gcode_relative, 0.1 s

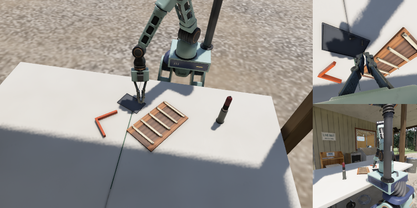R 416 -223 65, 35 10 -93, -24 97 1, 7. Base. Camera 1290 -49 1035, -66 -6 -75, -15 99 5

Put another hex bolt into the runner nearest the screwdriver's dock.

G91 G1 X2.2 Y13.5 Z0.0 A-0.8 B3.5 C2.3 S6.6
